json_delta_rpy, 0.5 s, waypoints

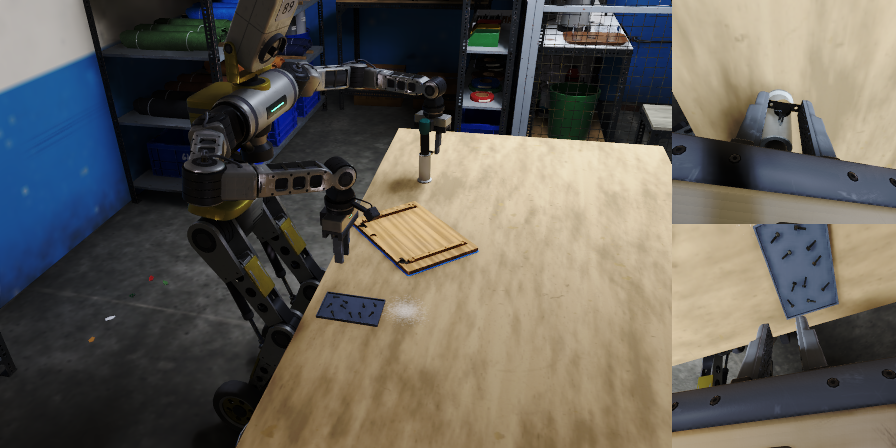R 399 -288 131, 0 0 -100, -1 -100 0, 26. L 442 442 98, 0 -1 -100, 98 -21 0, 32. Base. Camera 821 -1346 888, -33 80 -51, 93 36 -4

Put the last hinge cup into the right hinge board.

{"right": {"position": {"x": 0.1, "y": -0.2, "z": -0.2}}, "left": {"position": {"x": -17.5, "y": -137.8, "z": -2.7}, "rotation": {"roll": 0.5, "pitch": -0.1, "yaw": -9.2}, "grip": 0.21}, "base": {"forward": 0.0, "left": 0.1, "turn_left": 0.0}}
